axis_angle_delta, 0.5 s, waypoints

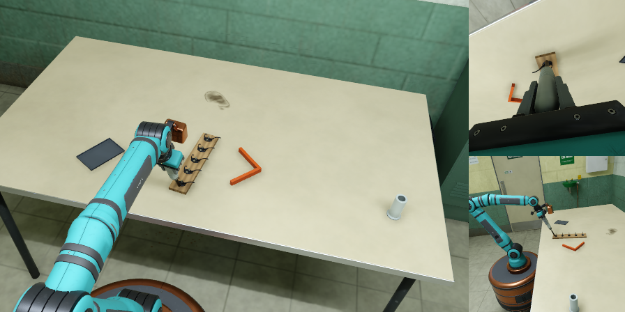R 392 146 160, 37 12 -92, -29 96 0, 30. Base. Camera -300 -555 1199, 59 39 -71, 60 -80 5

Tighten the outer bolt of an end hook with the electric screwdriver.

position: 2.0 0.6 2.8; rotation: -0.29 0.96 0.00 7.6; gripper: 0.1
